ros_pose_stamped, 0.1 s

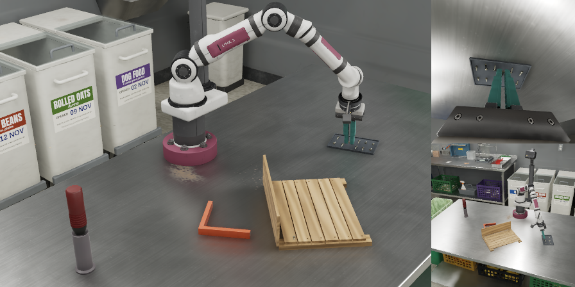R 368 339 34, -10 25 -96, -94 -35 1, 6. Camera 1293 -1259 952, -61 65 -45, 74 67 -3
pose: {position: {x: 0.3677, y: 0.3386, z: 0.0335}, orientation: {x: -0.813, y: 0.566, z: 0.113, w: 0.075}}
gripper: {position: 0.0061}

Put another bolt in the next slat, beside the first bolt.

pose: {position: {x: 0.3844, y: 0.2963, z: 0.0423}, orientation: {x: -0.820, y: 0.567, z: 0.074, w: 0.038}}
gripper: {position: 0.0001}
